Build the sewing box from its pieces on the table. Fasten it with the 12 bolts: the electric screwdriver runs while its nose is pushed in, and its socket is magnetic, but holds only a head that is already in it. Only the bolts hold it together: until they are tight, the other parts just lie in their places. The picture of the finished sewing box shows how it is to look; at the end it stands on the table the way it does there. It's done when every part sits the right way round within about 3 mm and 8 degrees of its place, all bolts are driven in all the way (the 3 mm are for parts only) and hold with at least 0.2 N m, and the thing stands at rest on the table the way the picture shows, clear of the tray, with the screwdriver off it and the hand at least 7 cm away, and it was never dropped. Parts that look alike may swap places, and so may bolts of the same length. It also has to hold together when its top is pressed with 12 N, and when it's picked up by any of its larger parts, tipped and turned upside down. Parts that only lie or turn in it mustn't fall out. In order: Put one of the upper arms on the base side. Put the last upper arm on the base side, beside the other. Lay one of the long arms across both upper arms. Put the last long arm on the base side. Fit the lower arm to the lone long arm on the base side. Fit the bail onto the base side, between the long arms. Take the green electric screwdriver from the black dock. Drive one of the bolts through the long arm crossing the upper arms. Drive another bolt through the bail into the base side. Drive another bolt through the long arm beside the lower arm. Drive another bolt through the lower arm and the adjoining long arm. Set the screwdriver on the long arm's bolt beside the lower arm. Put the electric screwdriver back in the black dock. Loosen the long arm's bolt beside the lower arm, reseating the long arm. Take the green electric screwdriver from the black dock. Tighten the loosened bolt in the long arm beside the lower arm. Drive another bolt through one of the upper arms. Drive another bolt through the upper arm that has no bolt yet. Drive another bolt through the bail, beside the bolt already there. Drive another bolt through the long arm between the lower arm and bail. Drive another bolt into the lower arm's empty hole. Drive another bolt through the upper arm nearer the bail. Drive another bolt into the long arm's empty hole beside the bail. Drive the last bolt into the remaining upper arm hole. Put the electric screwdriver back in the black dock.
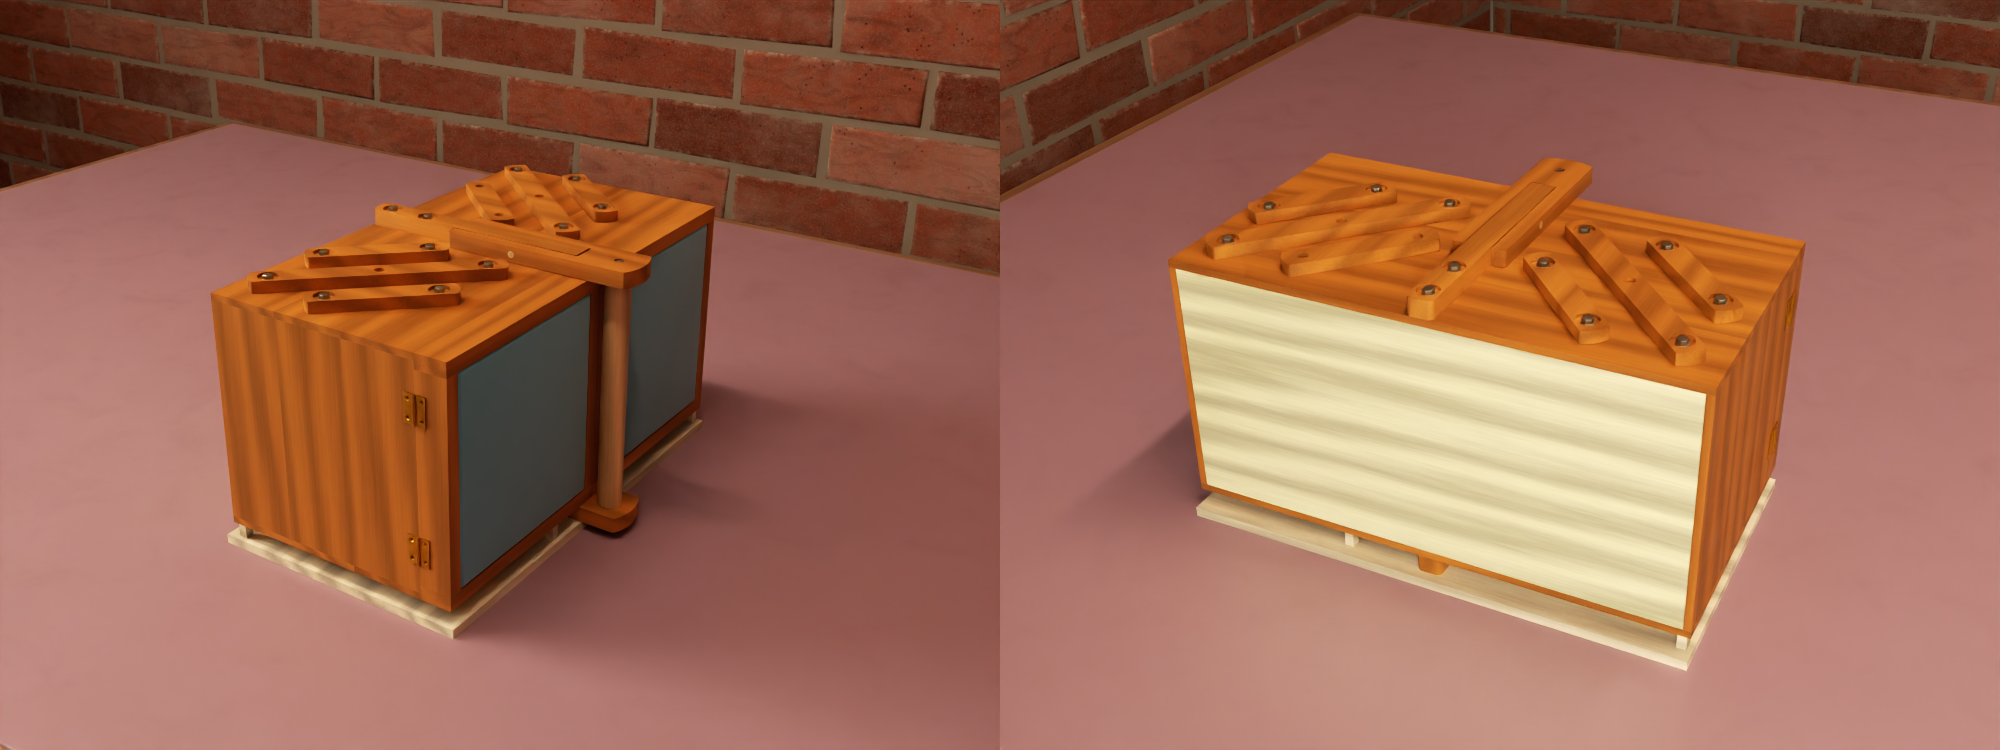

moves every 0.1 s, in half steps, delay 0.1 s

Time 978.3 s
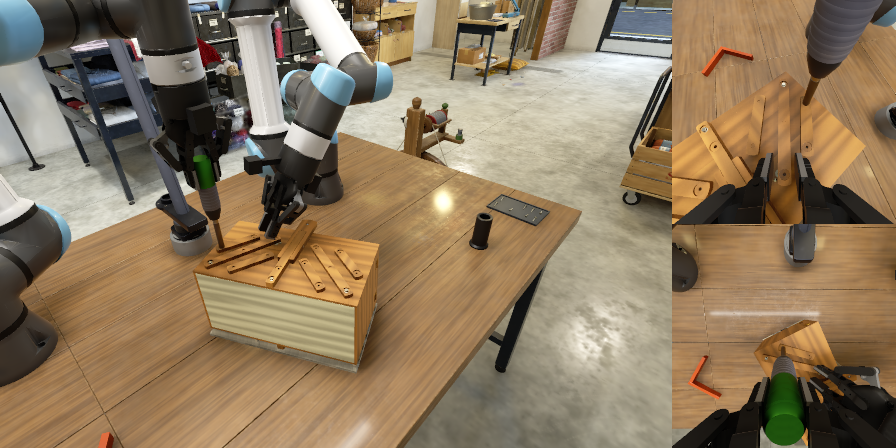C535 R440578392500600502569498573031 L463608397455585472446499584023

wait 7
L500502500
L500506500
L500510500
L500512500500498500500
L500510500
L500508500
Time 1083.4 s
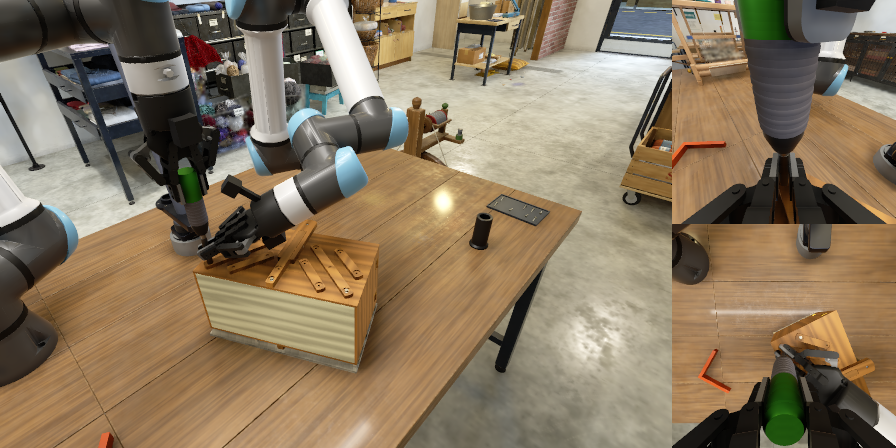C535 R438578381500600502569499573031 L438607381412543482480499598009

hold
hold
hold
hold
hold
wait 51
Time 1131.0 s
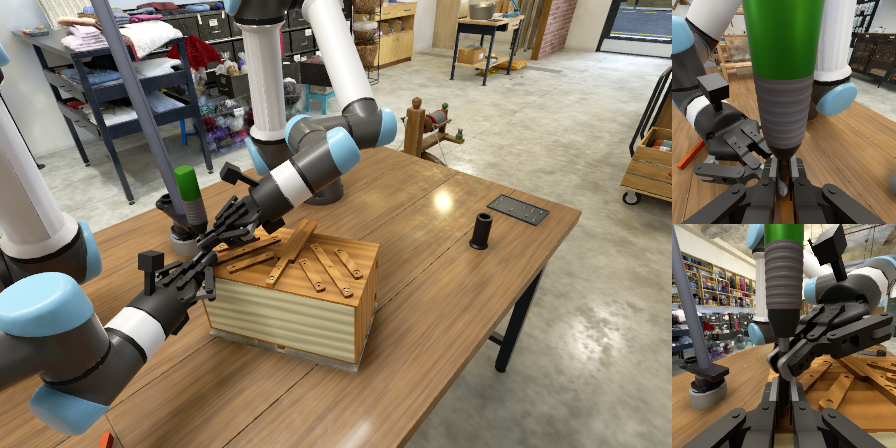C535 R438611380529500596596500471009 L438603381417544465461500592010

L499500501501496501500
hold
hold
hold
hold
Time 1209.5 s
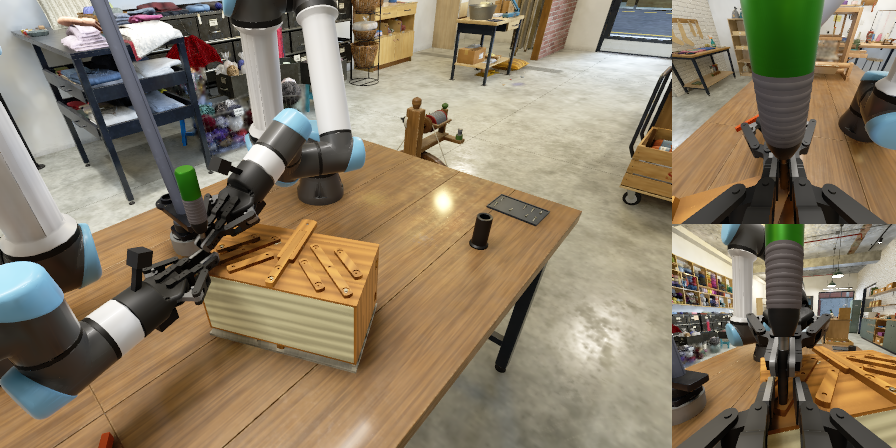C535 R437611380548500588588500452020 L438603382450544425416499555009

hold
hold
hold
hold
hold
hold
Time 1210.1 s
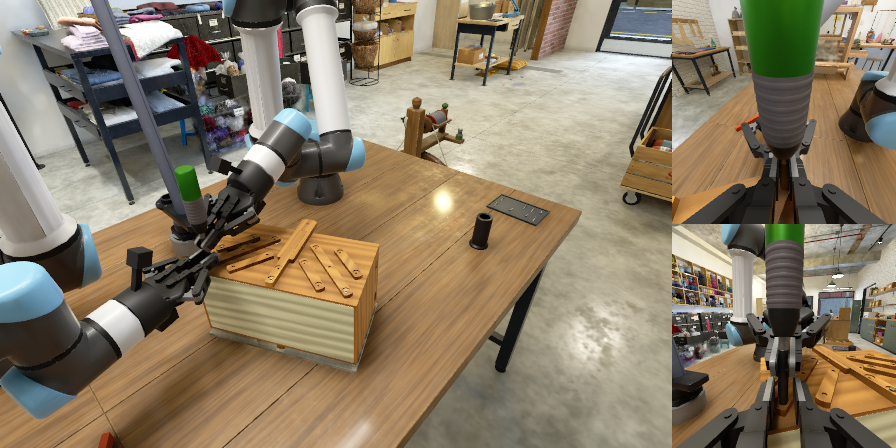C535 R437611380548500588588500452020 L438603382450544425416500555009

R500500500500500500480
hold
R500498500
hold
hold
hold
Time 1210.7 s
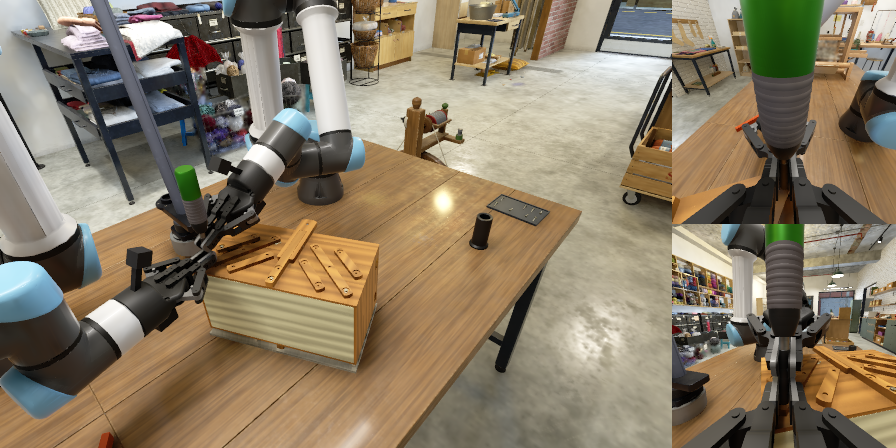C535 R437611380548501588588500452010 L438603382450544425417500555009

hold
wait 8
L500500500500500500514
L500500500500500500510
hold
hold
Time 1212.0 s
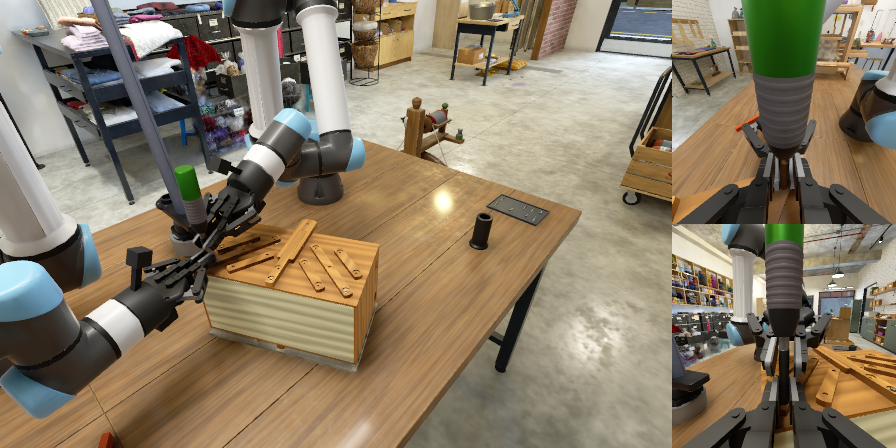C535 R437611380548501588588500452010 L438604382451544425416500555020

hold
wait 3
L500500500500502500500
L500500500500506500500
L500500500500514500500
L500500500501524501500
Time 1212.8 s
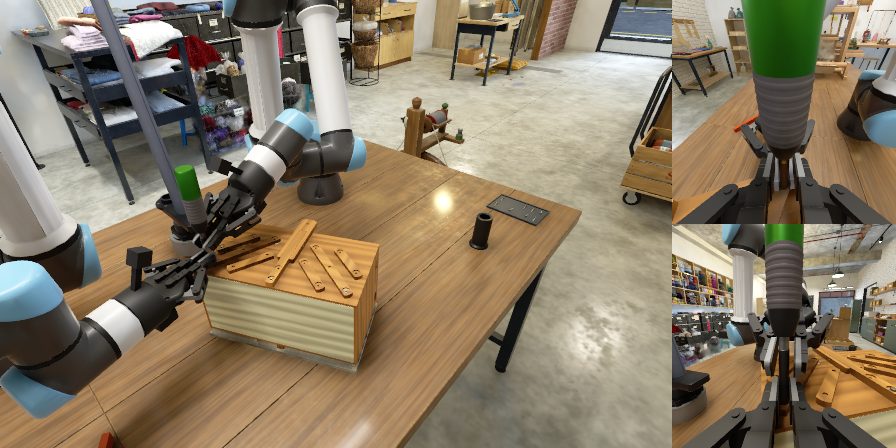C535 R437611380548501588588500452010 L438604382448544427418500558020

L500500500501532501500
L501498499500536500500
L501498499500538500500
L501498499500538500500
L503498500500538500500
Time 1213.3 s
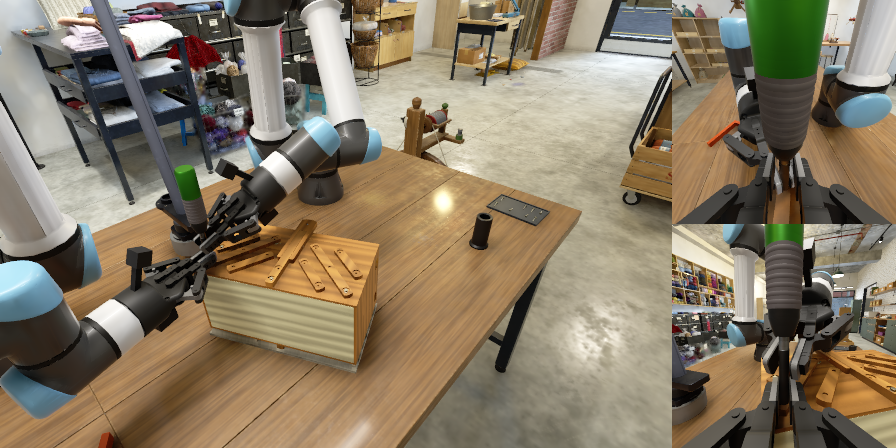C535 R437611380548501588588500452010 L438603382427543447441499580020

L501500501501538499500
L500500500501538499500
L500500500501536499500
L500500503501532499500
L500500503501524499500
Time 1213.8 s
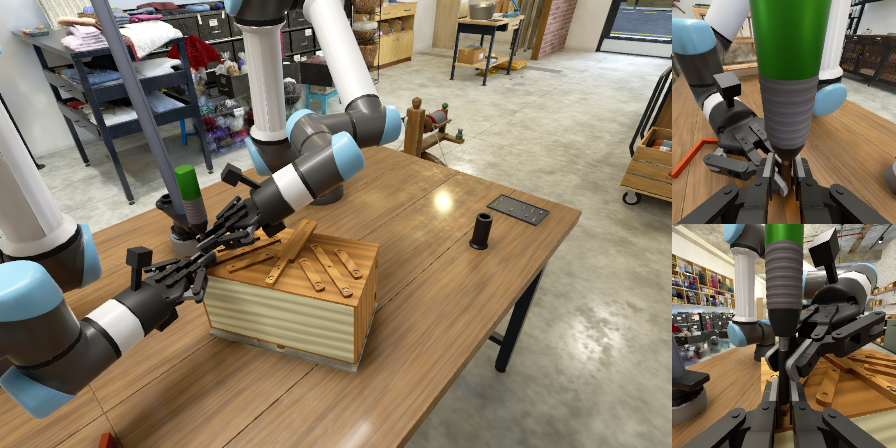C535 R437611380548501588588500452010 L438603381413542476474500596020

L500500500501514499500
L500500500501506499500
hold
hold
hold
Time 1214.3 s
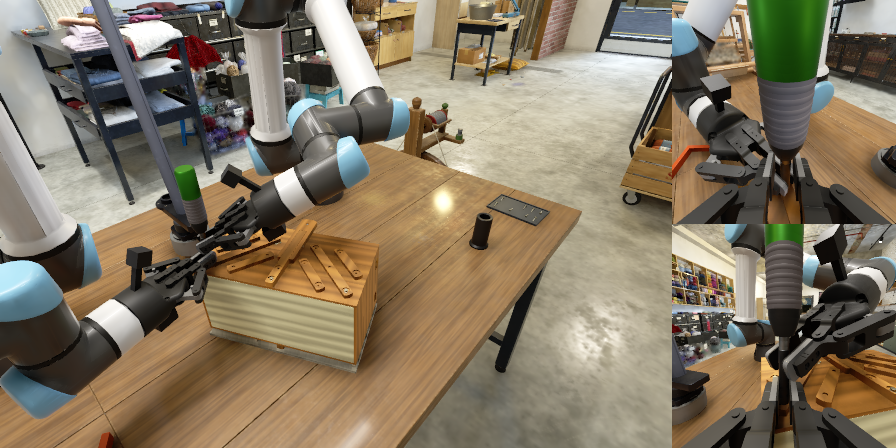C535 R437611380548501588588500452010 L438603381412543482480500598020

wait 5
L500500500500500500481
hold
L500500500
hold
hold
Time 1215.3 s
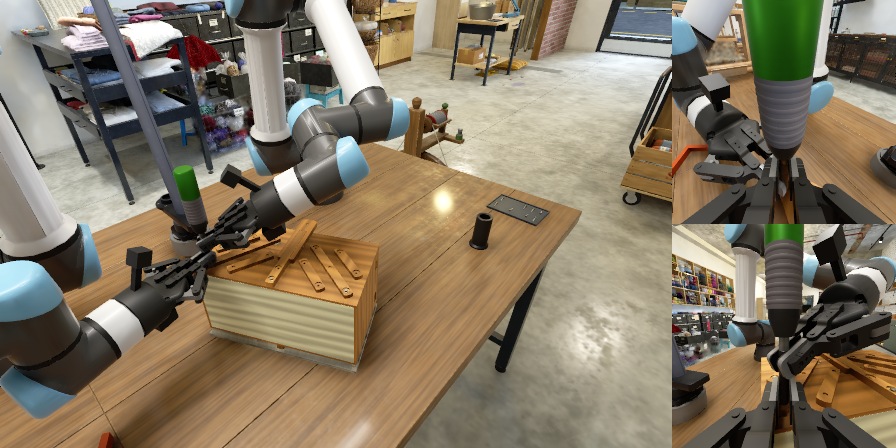C535 R437611380548501588588500452010 L438603382412543482480499598010

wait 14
R500500500
R501502499
R501504499
R501506499
hold
R501508499
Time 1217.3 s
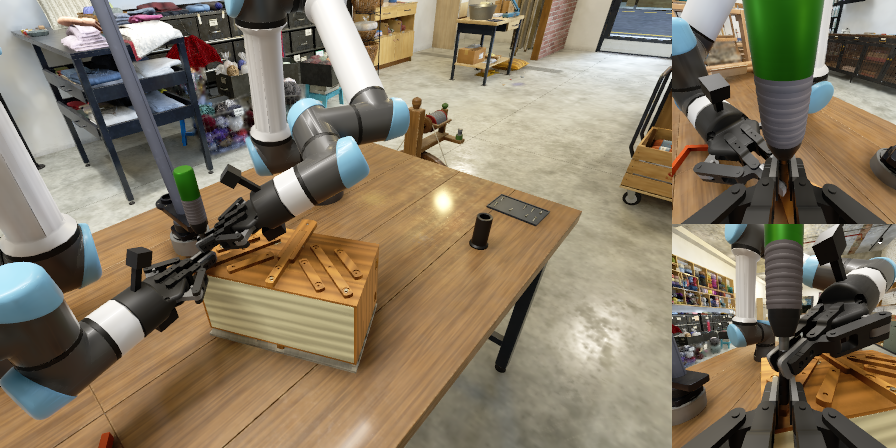C535 R437611380548500588588500452010 L438603381412543482480499598010

hold
R501506499
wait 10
R501504499
R501502499
R501500499
R501498499
hold
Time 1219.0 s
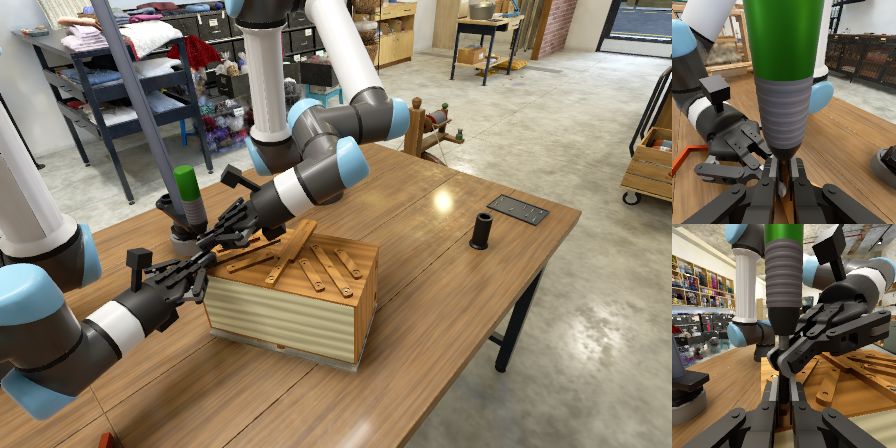C535 R437611380548500588588500452010 L438603382411543482480499598010

R500496500
hold
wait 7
L500504500
hold
L499506499
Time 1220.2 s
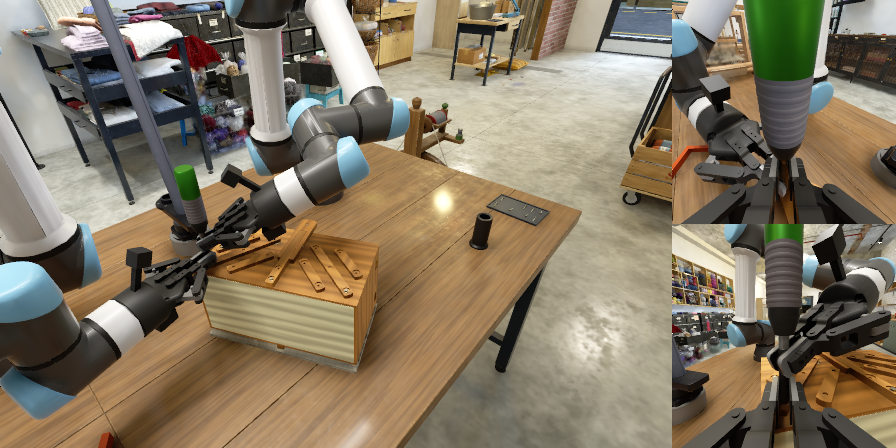C535 R437611380548501588588500452010 L438603382411543482480500598010

hold
L499506499
hold
hold
L499506499
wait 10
L500508500
hold
L500510500
hold
hold
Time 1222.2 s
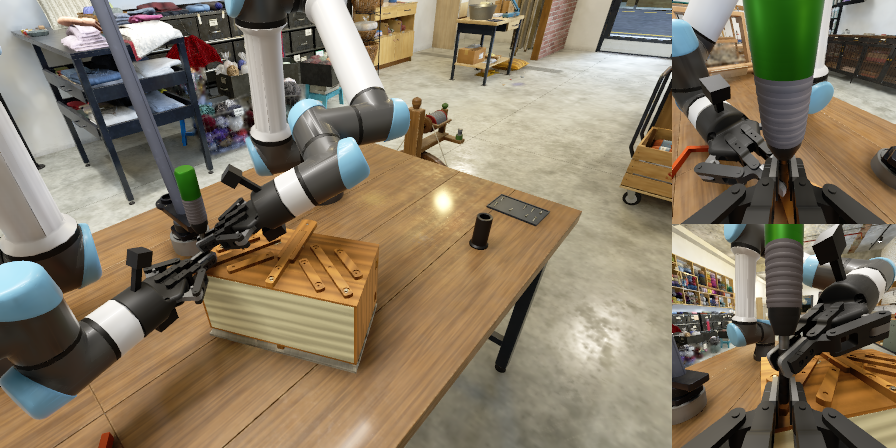C535 R437611380548501588588500452010 L438603381411542482480500598010

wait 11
L499512499
hold
L500512500
L500512500
hold
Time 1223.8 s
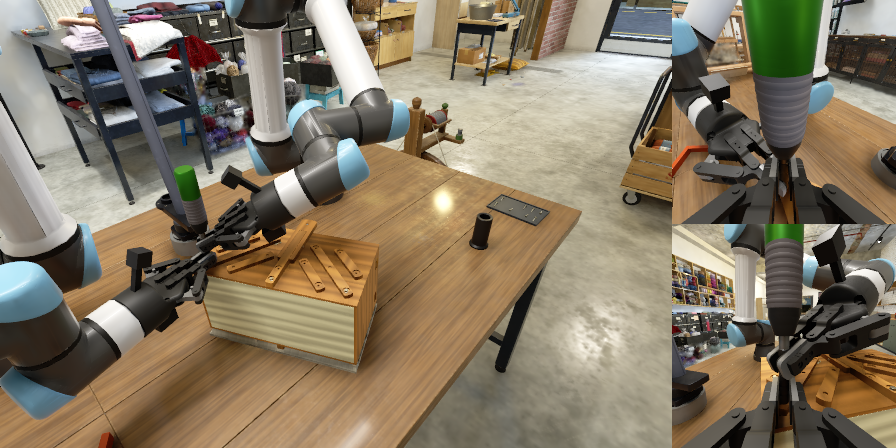C535 R437611380548501588588500452010 L438603381411542482480499598009

hold
hold
hold
hold
hold
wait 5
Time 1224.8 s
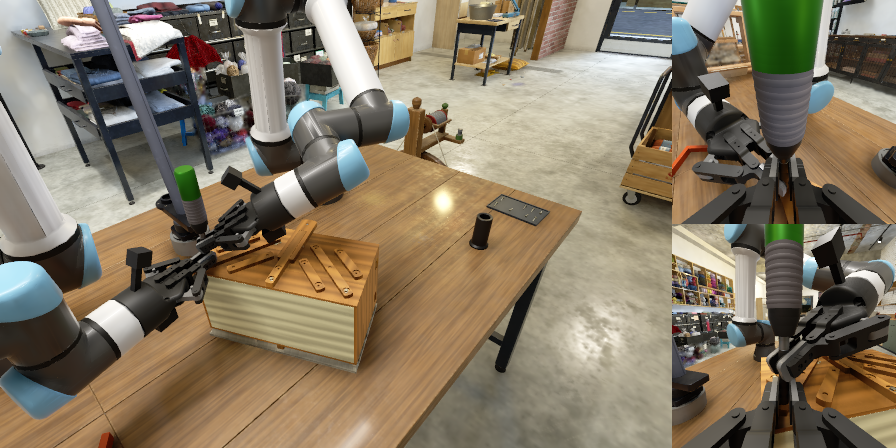C535 R437611380548500588588500452010 L438604381411542482480500598009

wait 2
L501508499
L501506499
L500502500
L500500500
L501498499
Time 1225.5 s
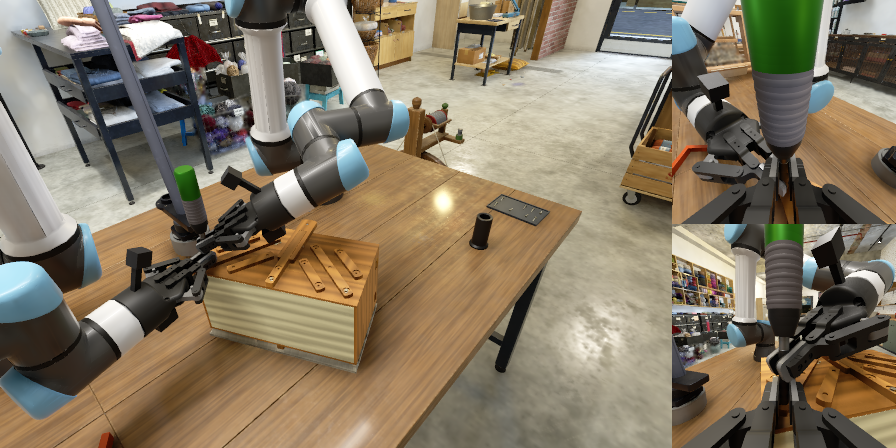C535 R437611380548500588588500452010 L438604381411543482480500598009

L501496499
R501498501
L501494501
hold
hold
L501496499
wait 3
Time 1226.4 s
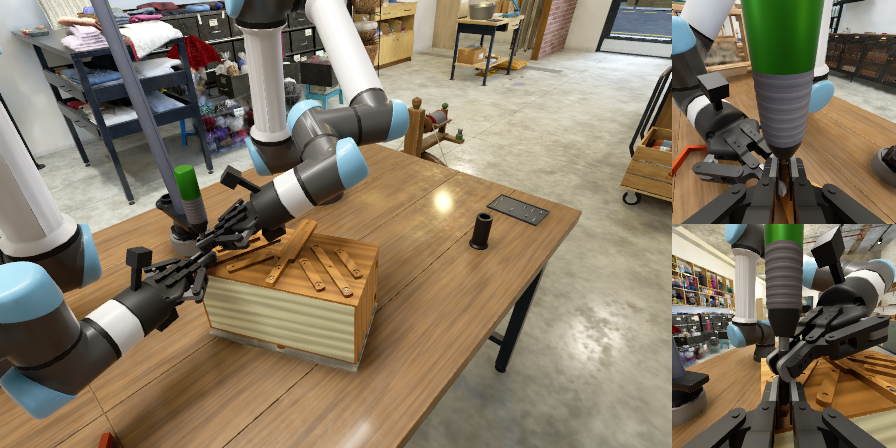C535 R437611380548500588588500452010 L438603381412543482480500598009

hold
hold
hold
hold
hold
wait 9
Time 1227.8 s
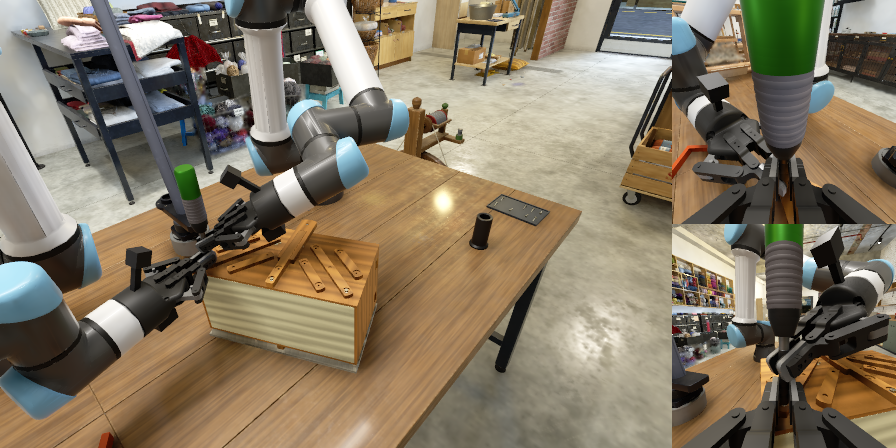C535 R437611380548500588588500452010 L438603381412543482480500598009

hold
hold
hold
hold
hold
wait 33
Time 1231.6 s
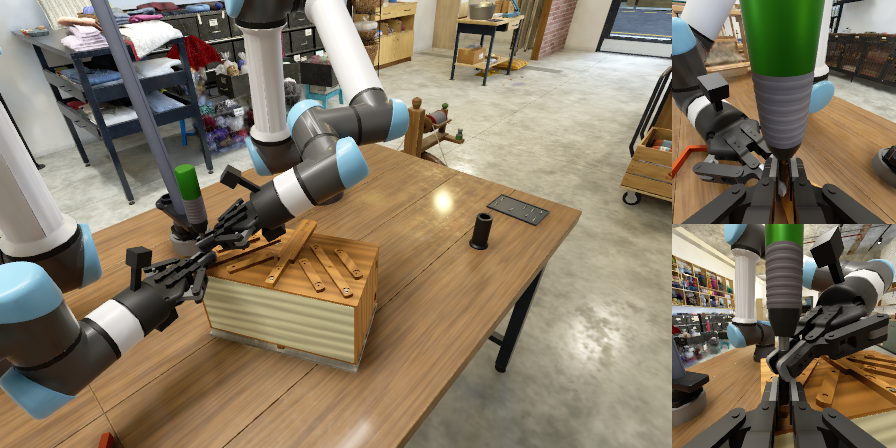C535 R437611380548500588588500452010 L438603381412543482480500598009

hold
hold
hold
hold
hold
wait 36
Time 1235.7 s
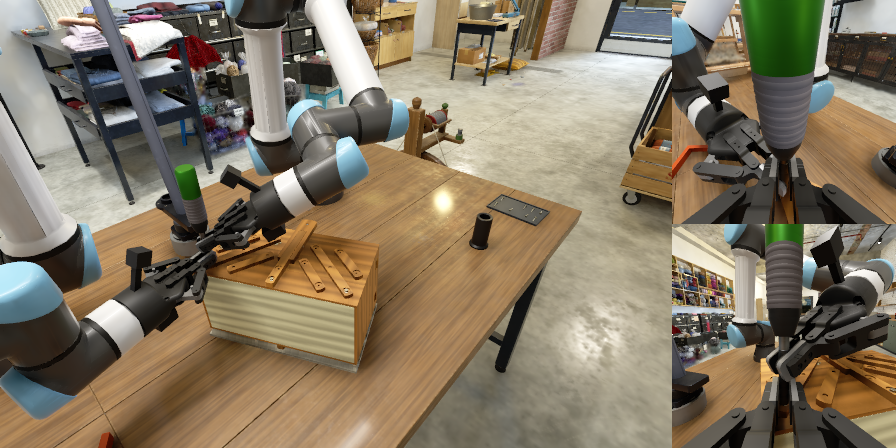C535 R437611380548500588588500452010 L438603381412543482480500598009

hold
hold
hold
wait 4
L500498500503500500514
L500498500503500500508
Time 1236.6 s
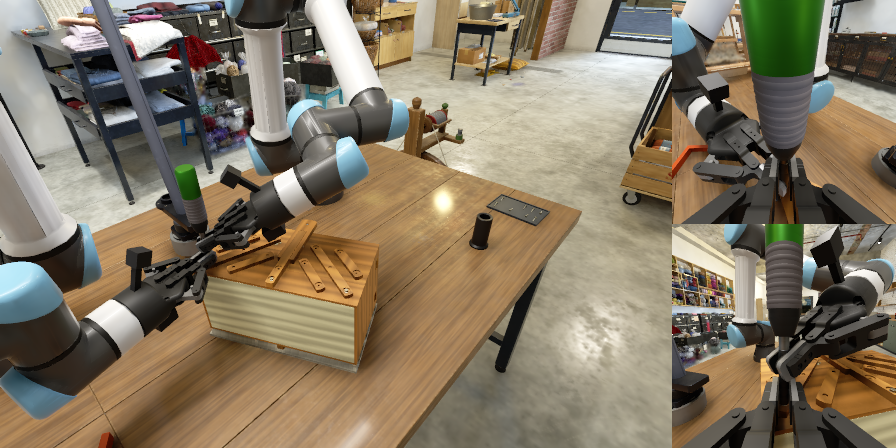C535 R437611380548500588588500452010 L438603381412543482480500598009

L501498501500502500500
hold
hold
hold
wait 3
L503500500501500499500
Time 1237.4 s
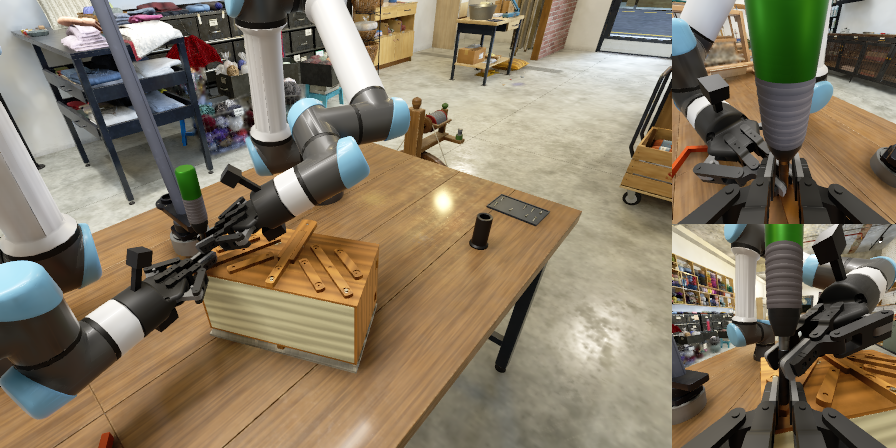C535 R437611380548501588588500452010 L438603381411543483480500598018

R500500500 L506498500
L508496500500500497500
L510494502502500496500
L508492503502500496500
L507492502
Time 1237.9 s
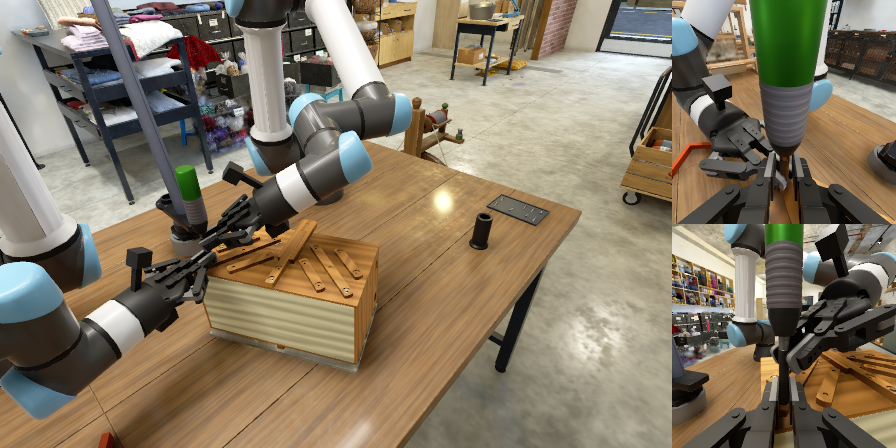C535 R437611380548500588588500452010 L440602382413545483480499598018

L503492500
L501492499
L500490500
L500492500
L500494500
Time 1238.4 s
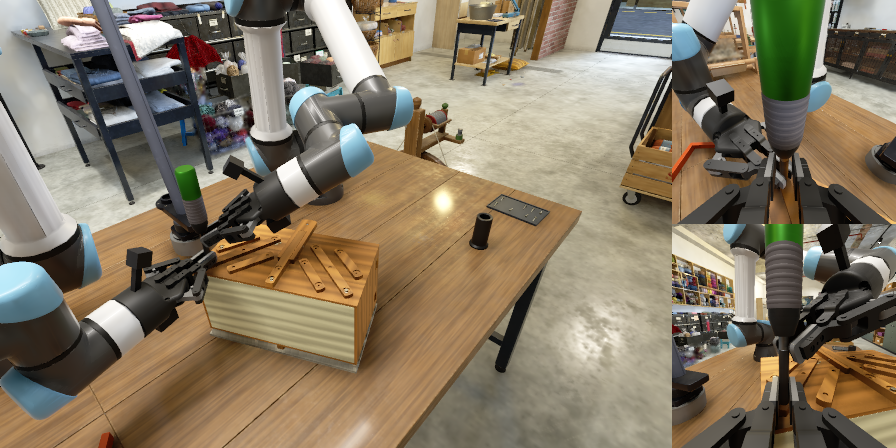C535 R437611380548500588588500452010 L441599382413546483480499598018

hold
hold
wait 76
L500500500499500499483
hold
R500502500
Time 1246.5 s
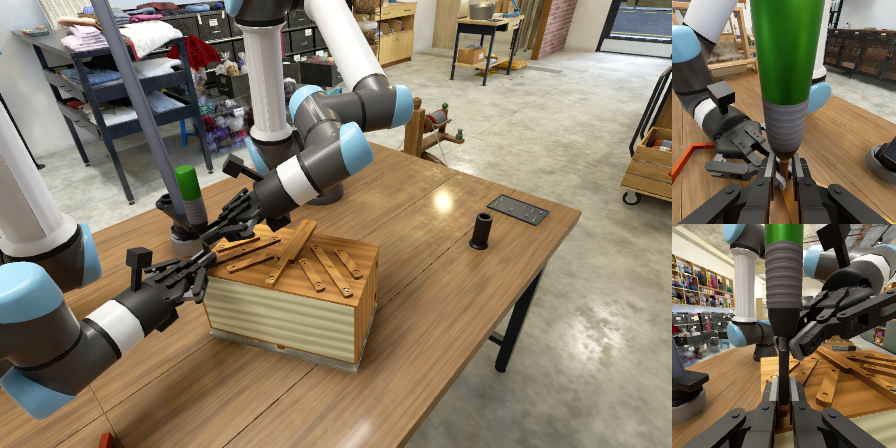C535 R437611380548500588588500452010 L441599382413546483481500598010

hold
hold
hold
hold
hold
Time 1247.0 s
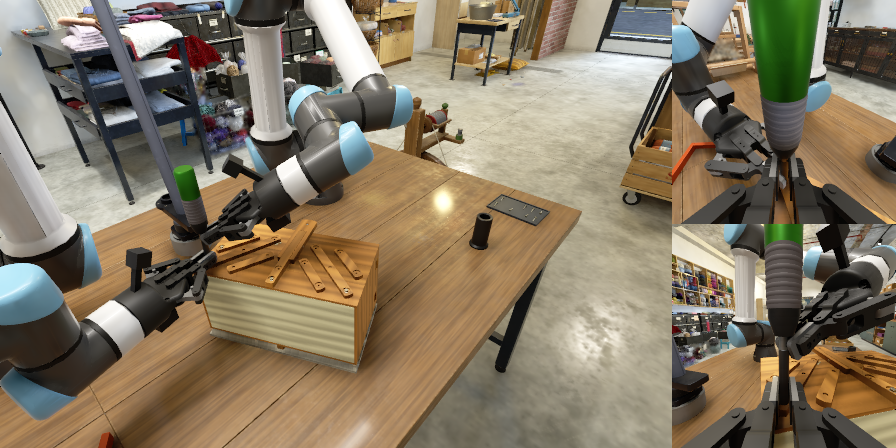C535 R437611380548500588588499452010 L441599382413547483481500598010

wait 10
R500500500500498500500 L500498500501498501500
R500500500500494500500 L500498500501494501500
R500500500499490501500 L500498500500490500500
R501500501499484501500 L501498501500484500500
R501500501500478500500 L500498503500478500500
R500500500500476500500 L500500503499474501500
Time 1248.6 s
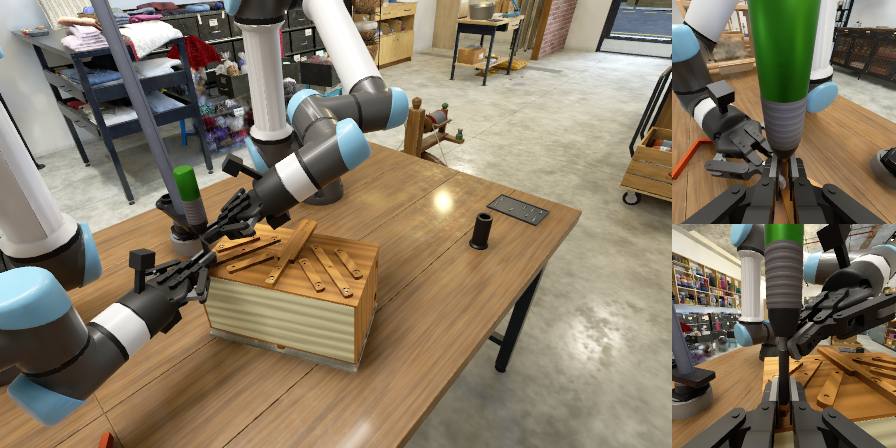C535 R437611380540500591591500460010 L441599382415547476473499596010

R500500500500476500500 L500500503499474501500
R500500500501476501500 L500500503500478500500
R500500500503478500500 L500498503500480500500
R500500500501486499500 L500498503500484500500
R500500500500492500500 L500498503500490500500
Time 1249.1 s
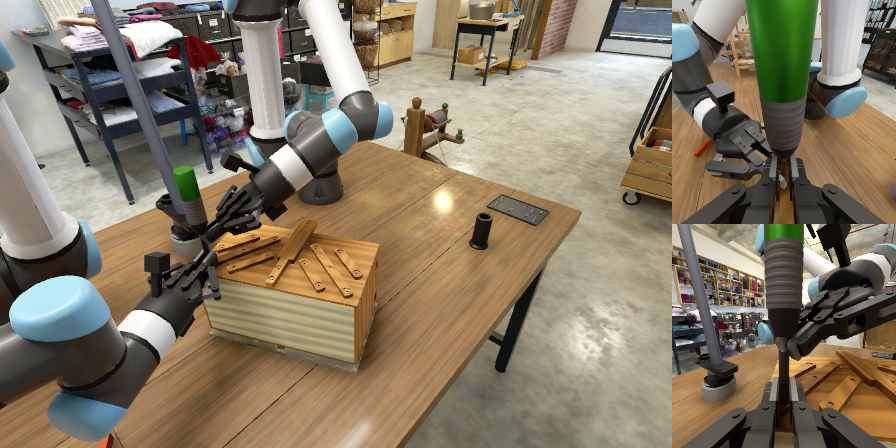C535 R438611380519501598598500481009 L441599383422547458452500588010

hold
hold
hold
hold
hold
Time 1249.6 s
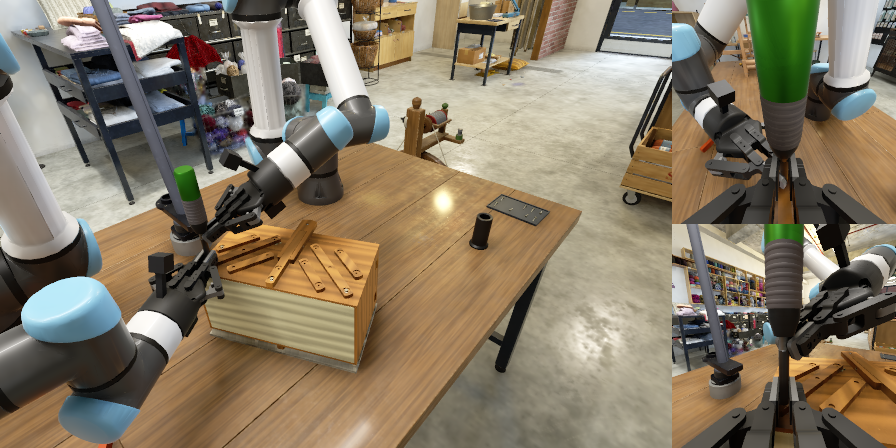C535 R438611380515501599599500485009 L441599383424547454448500585010

hold
hold
hold
hold
hold
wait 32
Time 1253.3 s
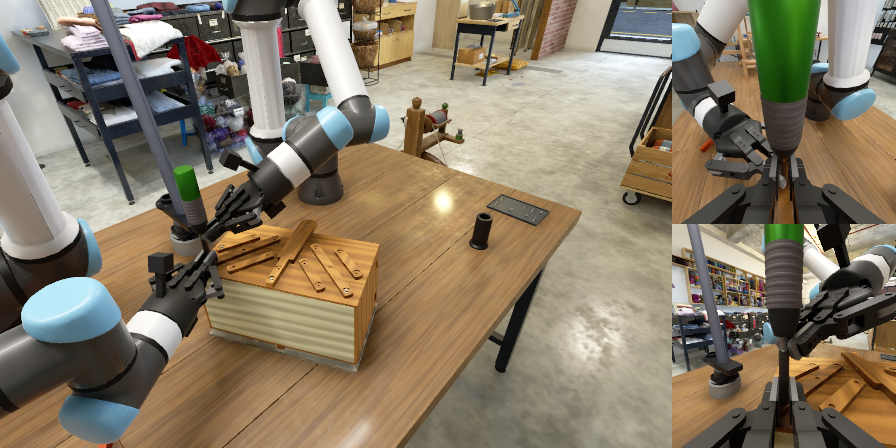C535 R438611380515501599599499485009 L441599383424547454448500585010

hold
hold
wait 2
R500500500501500501500
hold
hold
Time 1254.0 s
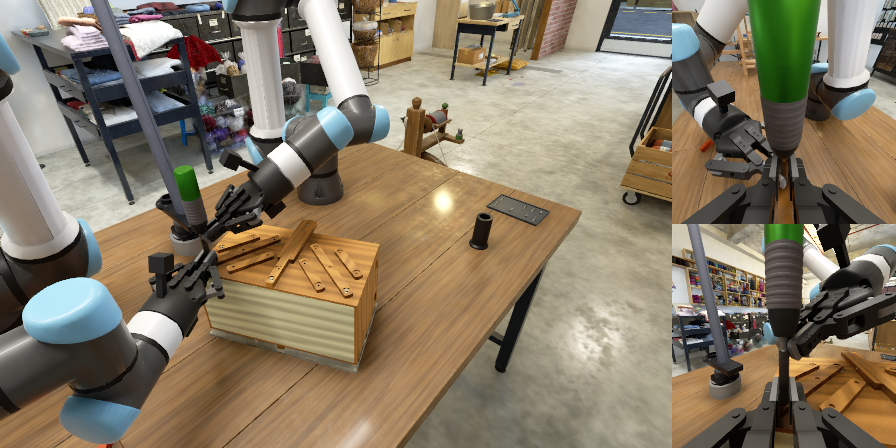C535 R438611380515500599599500485009 L441599383424547454448499585010

hold
hold
hold
hold
hold
hold
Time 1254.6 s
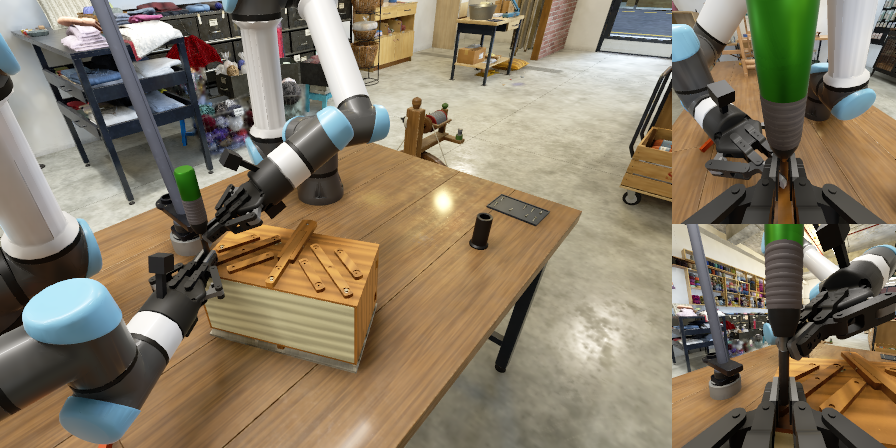C535 R438611380515500599599500485009 L441599383424547454448500585010

hold
hold
hold
hold
hold
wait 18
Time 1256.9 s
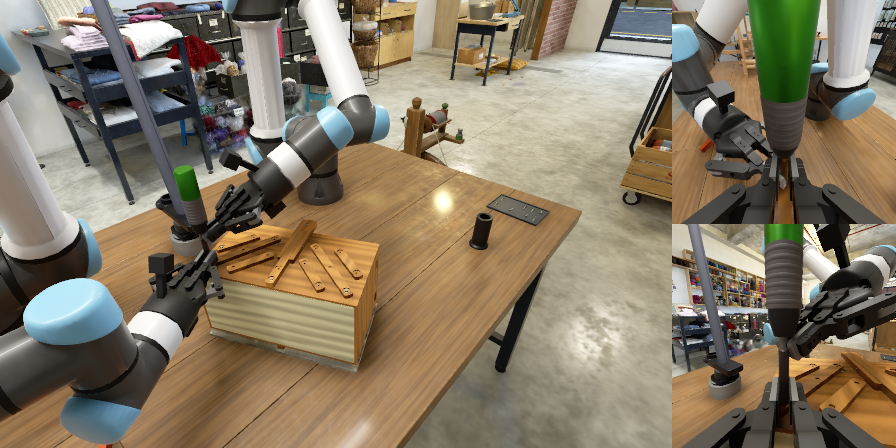C535 R438611380515500599599500485009 L441599383424547454448500585010

L500498500499500501514
L500498500499500501505
hold
hold
hold
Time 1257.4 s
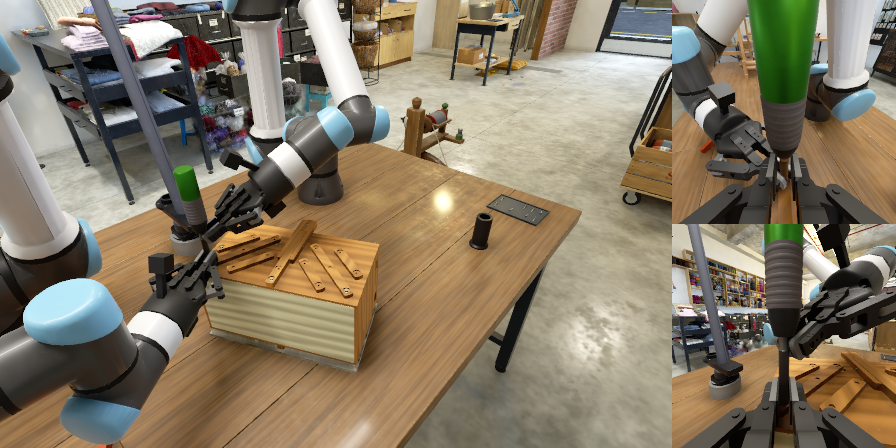C535 R438611380515500599599500485010 L441599383424546454448500585015

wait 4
L499504501498500504500
L499506501497500506500
L500504500498500504500
hold
hold
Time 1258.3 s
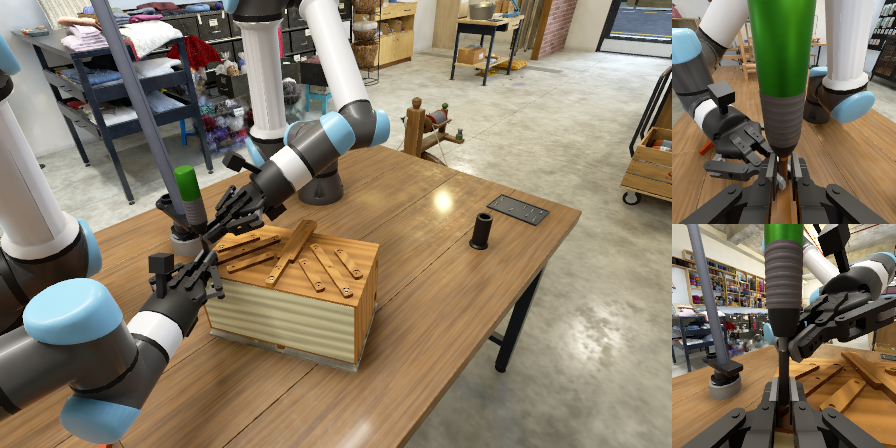C535 R438611380515500599599500485010 L441600383423543453448499585015

hold
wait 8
L500500500500500500485
hold
L497502500
hold
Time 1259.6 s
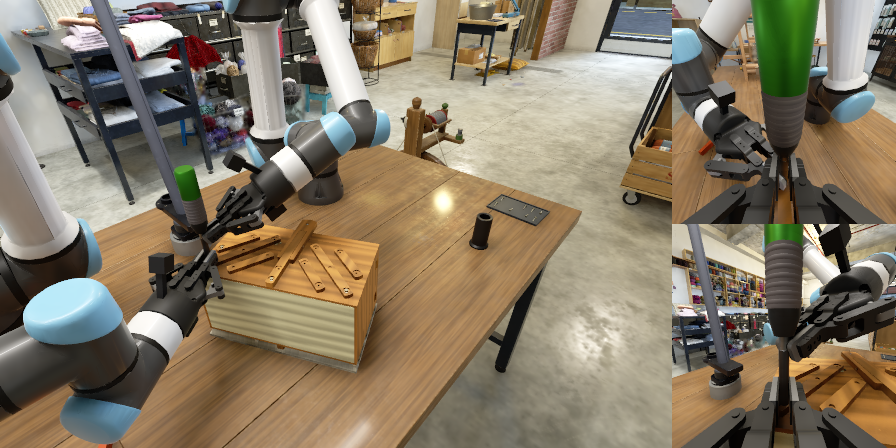C535 R438611380515500599599500485010 L441600383423543453448499585010

hold
hold
hold
hold
hold
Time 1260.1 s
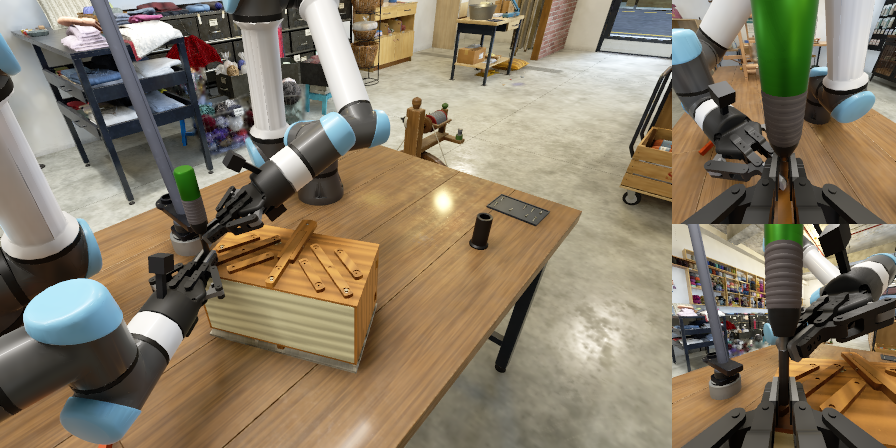C535 R438611380515500599599499485010 L441600383423543453448500585010

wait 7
R500500500500496500500 L499500501500496500500
R501500499500490500500 L499500501500492500500
R501500499500484500500 L499502501500486500500
R501502499500480500500 L497502503500480500500
R500500500500478500500 L497502503503478500500
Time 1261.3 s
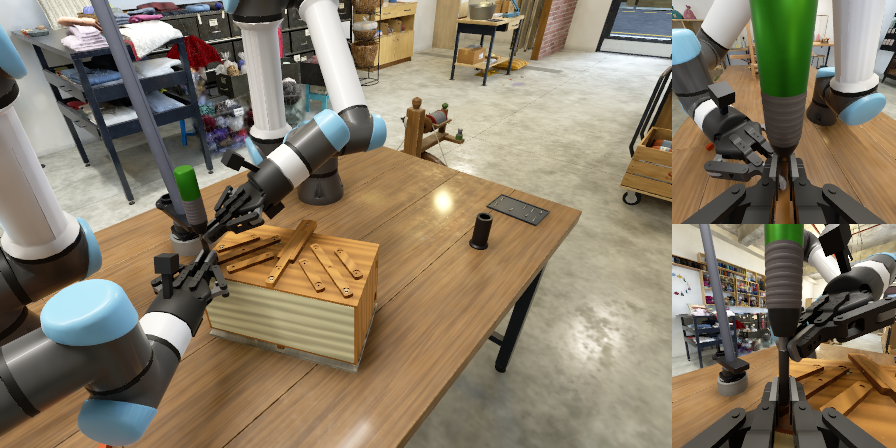C535 R438611380506501600600499494010 L440600383428543446440500580010

R501500501501476501500 L497502503501476501500
R500500500501476501500 L496502501500476500500
R500500500500478500500 L496502501500480500500
R500500500500482500500 L497502500501486501500
R500500500501488501500 L497502500501490501500
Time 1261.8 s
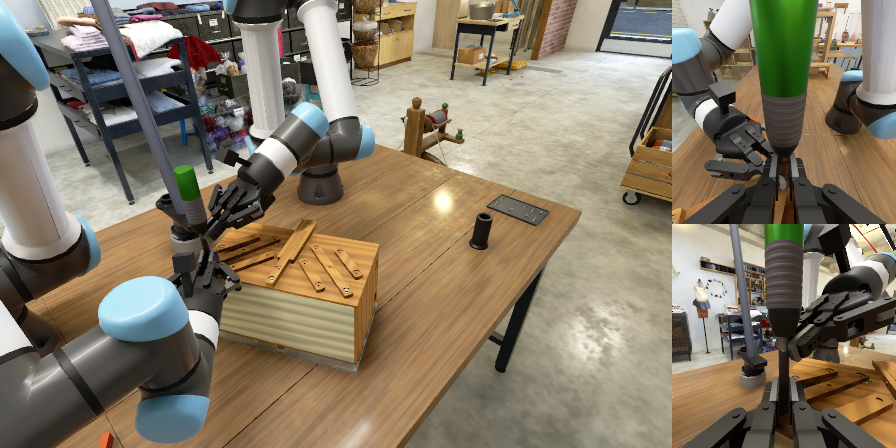C535 R438611380484501599599499516009 L440600384441543432424500565010

hold
hold
hold
hold
hold
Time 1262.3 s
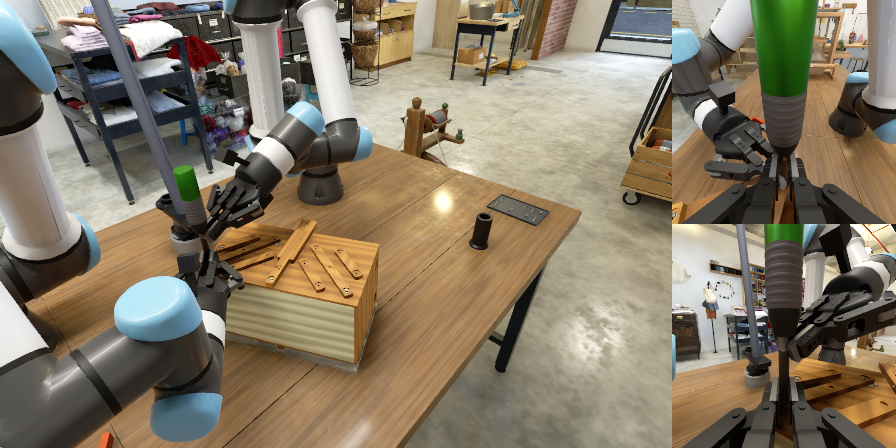C535 R438611380480500598598499520009 L440600384443543430422500563010

hold
hold
hold
hold
hold
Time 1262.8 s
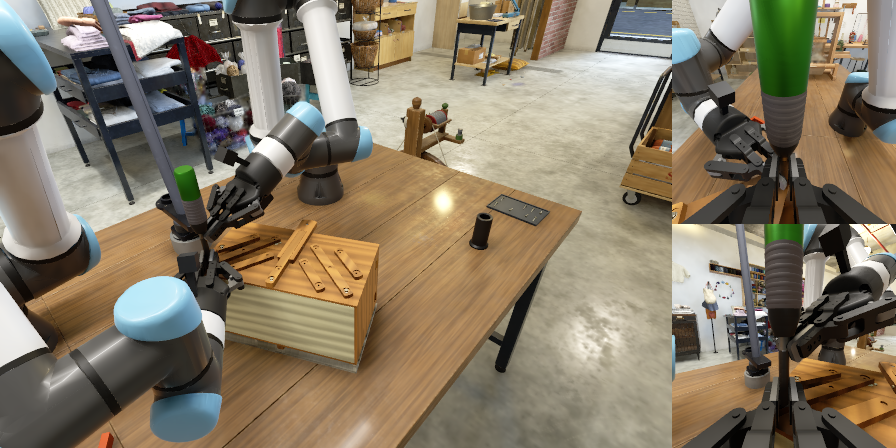C535 R438611380481500598598499519009 L440600384443543430422500563010

hold
hold
hold
hold
hold
